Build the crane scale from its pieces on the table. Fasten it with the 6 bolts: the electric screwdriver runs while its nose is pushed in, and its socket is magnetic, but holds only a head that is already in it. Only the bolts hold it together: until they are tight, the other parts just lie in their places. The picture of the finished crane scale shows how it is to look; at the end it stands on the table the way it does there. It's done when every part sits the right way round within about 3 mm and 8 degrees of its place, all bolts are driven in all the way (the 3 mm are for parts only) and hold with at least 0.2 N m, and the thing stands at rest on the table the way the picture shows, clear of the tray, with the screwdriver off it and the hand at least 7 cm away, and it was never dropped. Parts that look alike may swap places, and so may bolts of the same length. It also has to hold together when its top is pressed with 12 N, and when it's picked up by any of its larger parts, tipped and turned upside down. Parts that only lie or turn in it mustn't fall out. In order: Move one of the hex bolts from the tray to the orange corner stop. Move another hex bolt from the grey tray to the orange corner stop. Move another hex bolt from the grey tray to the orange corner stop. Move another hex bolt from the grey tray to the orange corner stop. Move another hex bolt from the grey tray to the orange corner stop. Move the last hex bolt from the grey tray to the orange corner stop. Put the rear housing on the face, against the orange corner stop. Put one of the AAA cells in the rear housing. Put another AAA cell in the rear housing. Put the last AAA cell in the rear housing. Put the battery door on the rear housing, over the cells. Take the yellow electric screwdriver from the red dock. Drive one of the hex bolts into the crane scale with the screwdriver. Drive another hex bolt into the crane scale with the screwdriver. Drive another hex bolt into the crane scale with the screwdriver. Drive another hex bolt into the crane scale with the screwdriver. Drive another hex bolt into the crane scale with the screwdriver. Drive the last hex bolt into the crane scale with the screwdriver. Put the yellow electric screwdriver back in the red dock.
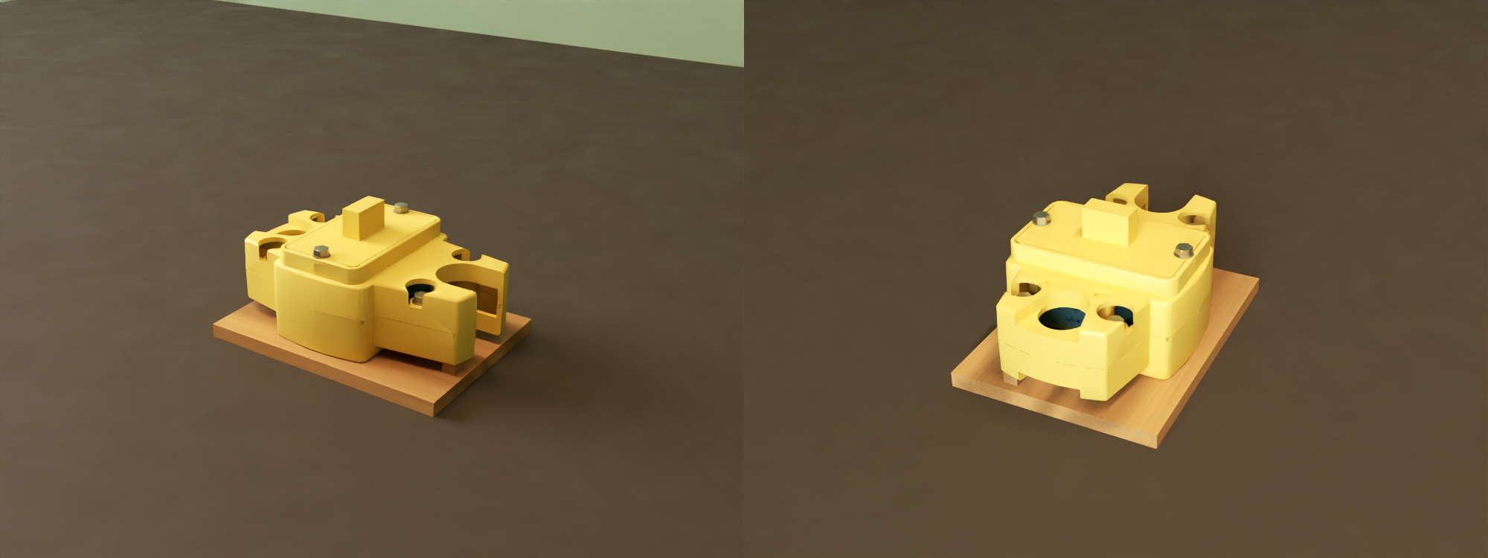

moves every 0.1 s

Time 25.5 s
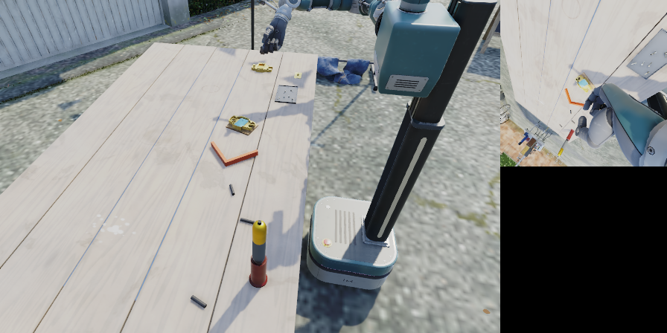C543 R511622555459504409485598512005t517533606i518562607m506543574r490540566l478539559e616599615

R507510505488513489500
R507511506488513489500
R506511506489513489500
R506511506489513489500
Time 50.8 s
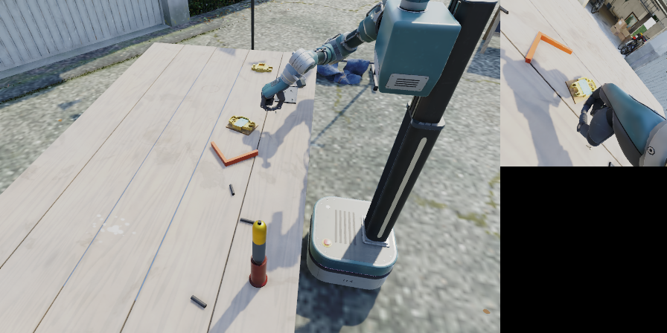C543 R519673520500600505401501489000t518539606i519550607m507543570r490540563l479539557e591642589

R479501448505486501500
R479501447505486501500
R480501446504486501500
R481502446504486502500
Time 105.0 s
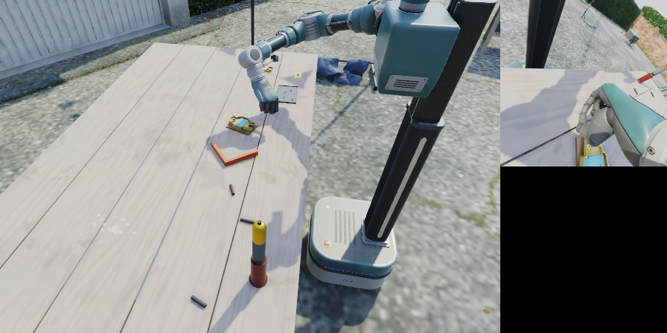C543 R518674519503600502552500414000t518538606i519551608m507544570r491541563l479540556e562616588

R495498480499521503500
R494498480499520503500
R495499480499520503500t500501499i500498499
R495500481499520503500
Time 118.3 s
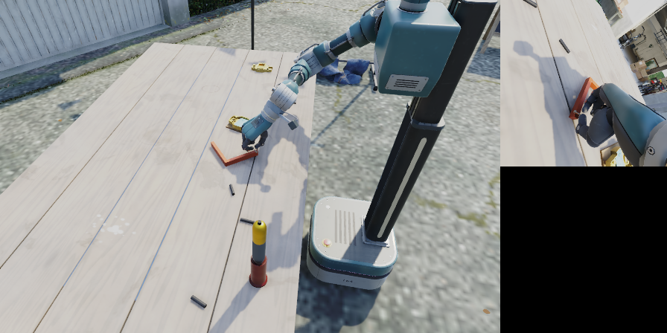C543 R502684478492598516412501453000t518536606i519556607m507544571r491541563l478540557e559641559

R506484516499503500500t499496500i499506501
R511484529498505499500m499500502r500500502
R515486541497506499500l500500501
R518488548496507498500m500500502e524492544
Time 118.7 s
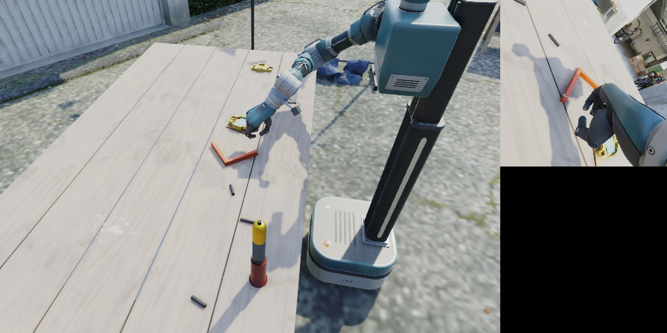C543 R507678490494599513409500459005t518533606i518561608m506544573r491540565l478540559e563640568

R518489551496508498500r499500501
R516490552496508498500m500500501l501499501
R516493551496508498500
R517495550496509498500
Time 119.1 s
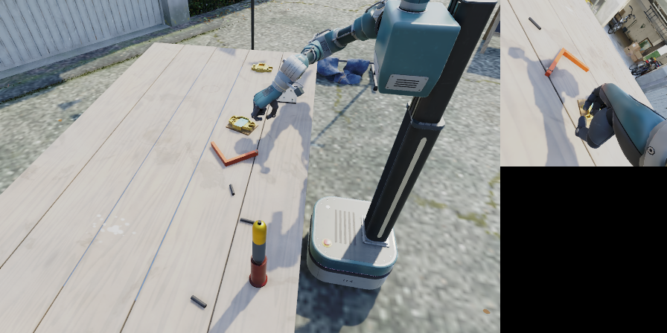C543 R513675511498600507405500470005t517532606i518561608m506544574r490540566l479539560e576635586

R519497550496509499500e541480539
R521497551496508499500
R522498553496508499500
R522499554495509499500
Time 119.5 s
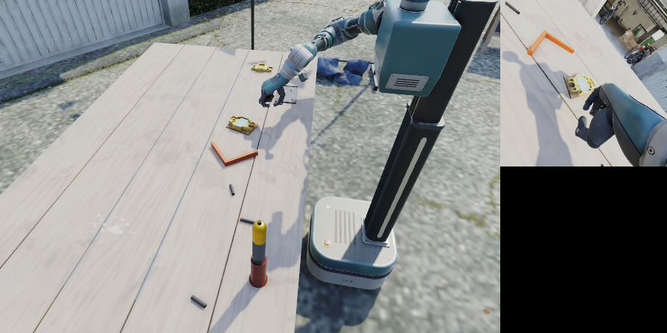C543 R522674532499600501402500481005t517532606i518561608m506544574r490540566l479539560e594627602

R521500554495509499500
R520500553495508499500
R519502553496508499500
R518505553496508499500
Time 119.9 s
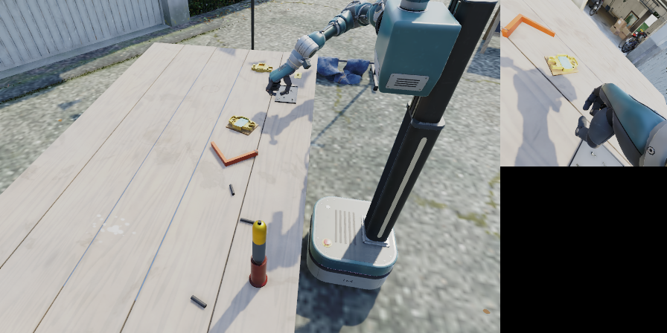C543 R530674554500600494400500493005t517532606i518561608m506544574r490540566l479539560e613612612

R519509552496508500500
R519514551496508500500
R518517546496507500500
R514518537496506500500
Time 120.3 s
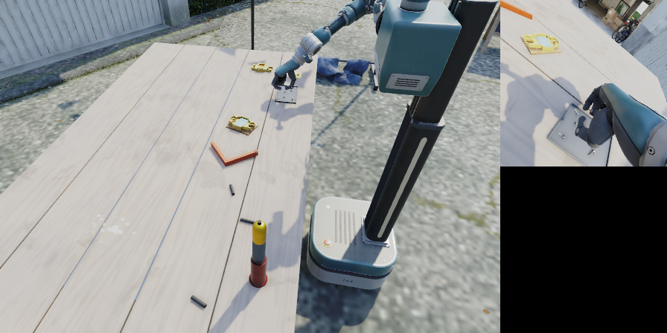C543 R536680574499599488400500503005t517532606i518561608m506544574r490540566l479539560e626597615

R508516525498504500500
R504512513499503500500
R502507504
hold
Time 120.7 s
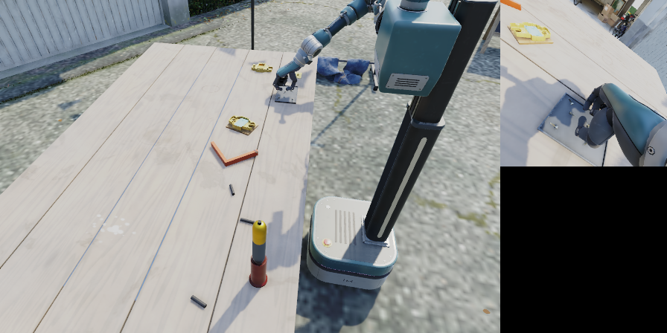C543 R538684579499599486400500507005t517532606i518561608m506544574r490540566l479539560e628595615

hold
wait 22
R501500499
R500502498
R500504496
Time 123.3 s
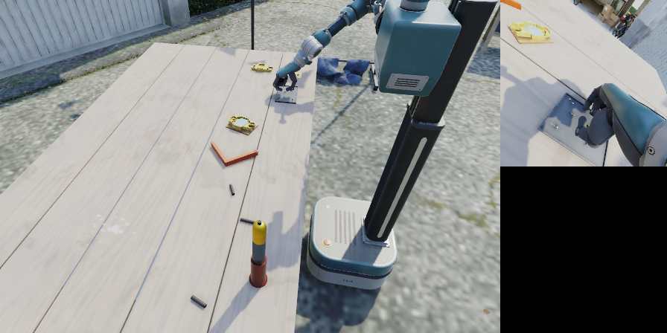C543 R538685579499599486400500507005t517532606i518561608m506544574r490540566l479539560e628596615

R500505495
R500505495
R500505495500499500500
R501505495
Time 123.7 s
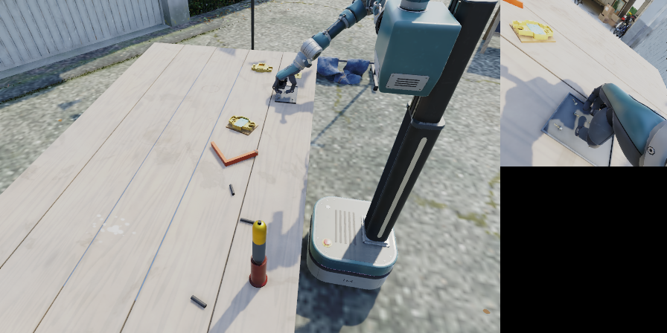C543 R537687577499599486400500506005t517532606i518561608m506544574r490540566l479539560e627598615

R501504496
R501505497
R500505498
R500506498
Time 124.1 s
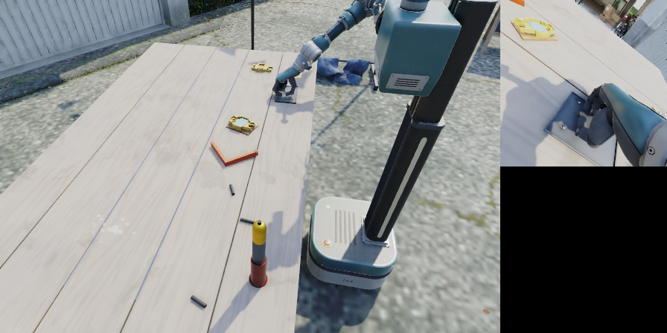C543 R537689576499599486400500506005t517532606i518561608m506544574r490540566l479539560e626600614

R500505498
R501505498
R501505499
R501499499
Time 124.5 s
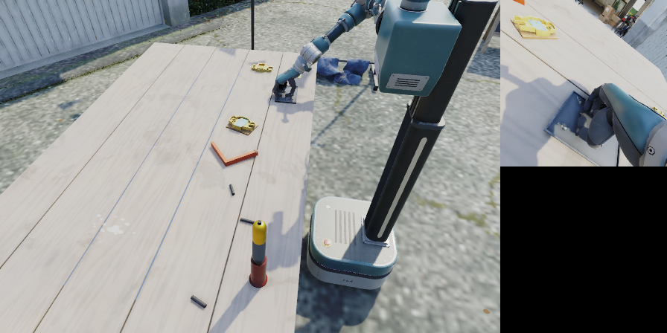C543 R537691576498599486400499506005t517532606i518561607m506544574r490540566l479539560e626601614

Ri500501500
hold
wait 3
Rt500501500i500499500
Rt500505500i500495500
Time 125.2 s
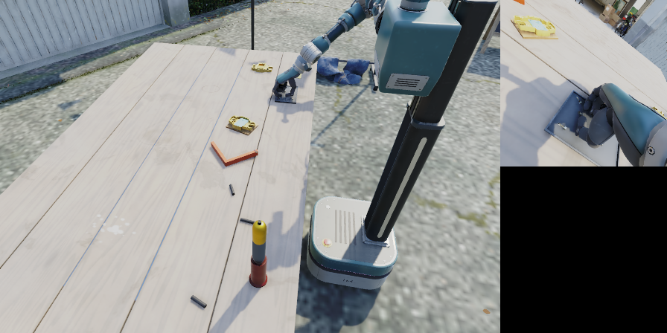C543 R537691576499599486400500506005t517533606i518561608m506544574r490540566l479539560e626601614

hold
Ri501495500
Ri501495500
Ri501495500
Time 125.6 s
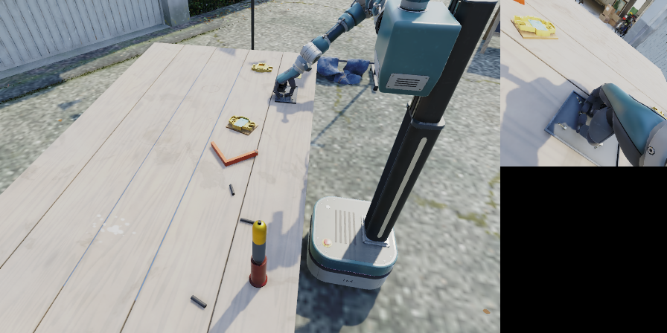C543 R537691576499599486400500506000t517537606i519555608m506544574r490540566l479539560e626601614

Rt500501500i500495500
R501500499t500502500
Rt500504500
Rt500504500
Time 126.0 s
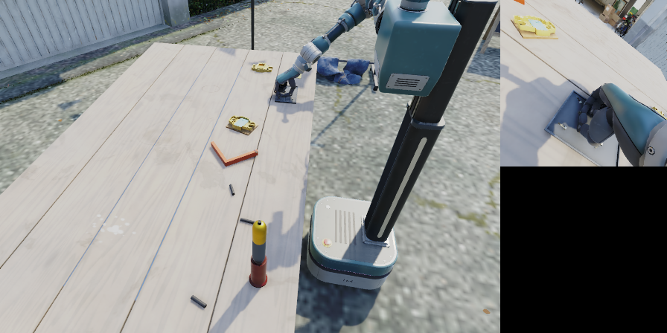C543 R538691576499599486400500506000t517539607i519552609m506544574r490540566l479539560e626601614

R501500499t500501499i500498498m500500499r500500499l500500499
Rm500500498r500500498l500500498
Rm500500497r500500497
Rl500501498
